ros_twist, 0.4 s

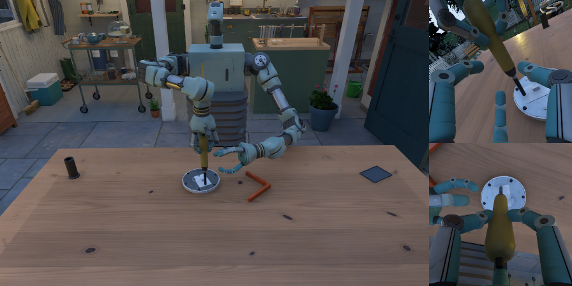R 580 -53 956, -4 0 -100, -26 -97 1, 22, tips 0 -20 145, 17 9 145, -16 9 146. L 568 9 898, 34 -94 0, -94 -34 0, 58, tips 0 37 147, 32 -18 147, -32 -19 147. Base. Camera 1532 -4 1545, -86 -1 -51, 0 100 -1

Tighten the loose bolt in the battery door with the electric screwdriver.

right_twist: {linear: {x: 0.000, y: 0.000, z: 0.000}, angular: {x: 0.00, y: 0.00, z: 0.00}}
right_gripper: {position: 0.007}
right_thumb: {thumb_x: 0.000, thumb_y: 0.000, thumb_z: 0.000}
right_index: {index_x: 0.000, index_y: 0.000, index_z: 0.000}
right_middle: {middle_x: 0.000, middle_y: 0.000, middle_z: 0.000}
left_twist: {linear: {x: 0.000, y: 0.000, z: 0.000}, angular: {x: 0.00, y: 0.00, z: 0.00}}
left_gripper: {position: 0.058}
left_thumb: {thumb_x: 0.000, thumb_y: 0.000, thumb_z: 0.000}
left_index: {index_x: 0.000, index_y: 0.000, index_z: 0.000}
left_middle: {middle_x: 0.000, middle_y: 0.000, middle_z: 0.000}
cmd_vel: {linear: {x: 0.000, y: 0.000}, angular: {z: 0.000}}
